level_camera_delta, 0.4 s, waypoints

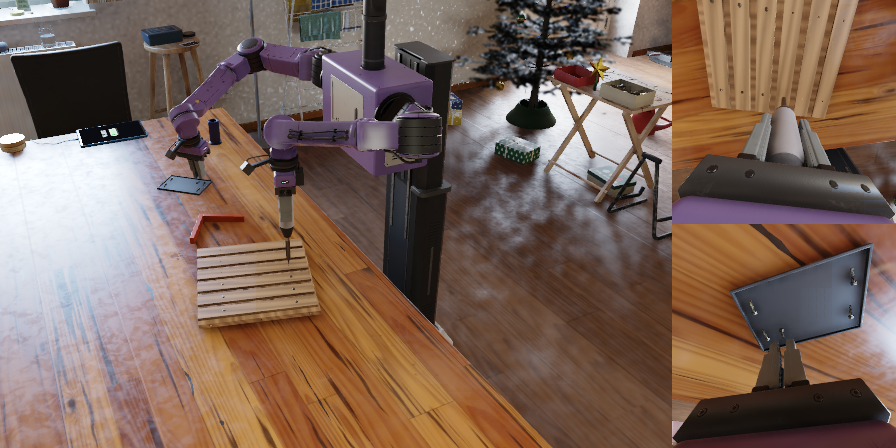R -444 953 1891, 7 98 19, -93 0 37, 9. L -125 804 1384, -1 100 0, -12 0 99, 37. Base. Camera 987, 0 52 86, 100 0 0

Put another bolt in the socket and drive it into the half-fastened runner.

R500500500500500500501 L500504500500500500491 B500500500
